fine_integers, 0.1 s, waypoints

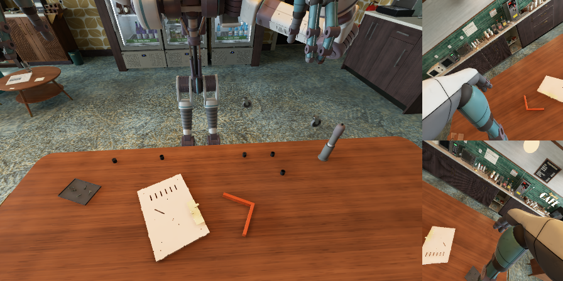R 596 -376 1358, 2 3 -100, 100 -5 2, 119, tips 21 -13 152, 30 130 154, 6 130 155. L 613 291 1335, 0 0 -100, -100 0 0, 119, tips 21 14 152, 30 -130 154, 6 -130 154. Base. Camera 1112 38 1487, -73 3 -68, 5 100 -2
59617,-37561,135794,-22693,-21611,-531,11900,2129,-1350,15194,2995,12959,15360,574,13025,15450,61274,29112,133484,22176,-22211,13,11900,2135,1350,15194,2995,-12959,15360,580,-13011,15448,0,0,0

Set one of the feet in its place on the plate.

58906,-40531,134542,-22198,-22192,-100,11900,2126,-1344,15195,2996,12954,15362,572,13019,15452,61256,29080,133555,22184,-22214,-9,11900,2135,1350,15194,2995,-12959,15360,580,-13010,15448,-30,-40,8
